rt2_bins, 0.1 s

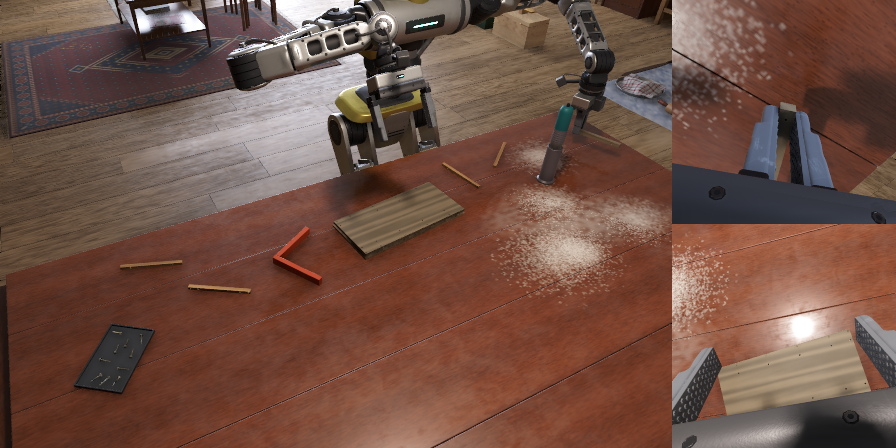R 410 -240 300, 57 0 -82, 0 -100 0, 110. L 307 456 58, 0 0 -100, -33 94 0, 11. Base. Camera 1222 -822 880, -68 34 -65, 46 89 -1

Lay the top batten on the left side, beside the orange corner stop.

0 128 128 128 128 128 128 0 128 120 144 128 128 128 255 128 128 128
